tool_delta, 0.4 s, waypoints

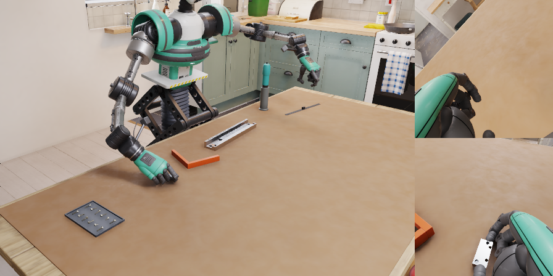R -124 660 1145, 33 86 40, 76 0 -65, 21, tips 17 21 106, 17 71 108, 6 44 64, -10 41 57, -21 40 52. L 473 516 1770, 0 100 0, -56 0 83, 29, tips 16 -17 107, 16 -77 108, 7 -44 74, -10 -40 66, -21 -39 60. Base. Camera 658, 0 41 91, 100 -1 0

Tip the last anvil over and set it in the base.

R500498493500472500486t500510497i501491497m500501499r500500500l500501499 L500500500500500502501t500500500i500501500m500500500r500500500l500500500 B500501500
